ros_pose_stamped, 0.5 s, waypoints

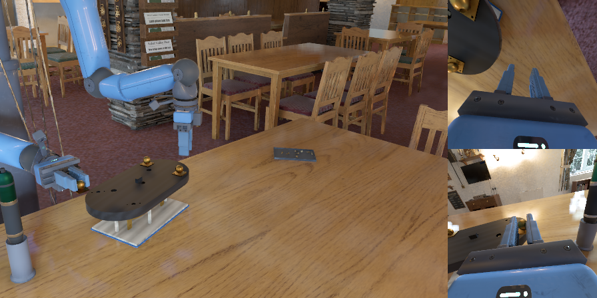R 486 -5 138, 100 7 6, 7 -100 -1, 20. L 444 340 118, 1 -1 -100, -64 77 -1, 34. Base. Camera 1306 -345 573, -66 65 -38, 69 72 3
right_pose: {position: {x: 0.4857, y: -0.0048, z: 0.1380}, orientation: {x: -0.685, y: -0.021, z: -0.727, w: 0.028}}
right_gripper: {position: 0.0199}
left_pose: {position: {x: 0.4439, y: 0.3399, z: 0.1178}, orientation: {x: -0.341, y: 0.940, z: -0.005, w: 0.002}}
left_gripper: {position: 0.0340}
base: {forward: 0.0000, left: 0.0000, turn_left: 0.000}

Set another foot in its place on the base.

right_pose: {position: {x: 0.4875, y: 0.0322, z: 0.1338}, orientation: {x: -0.672, y: -0.114, z: -0.723, w: 0.116}}
right_gripper: {position: 0.0001}
base: {forward: 0.0000, left: -0.0001, turn_left: 0.000}
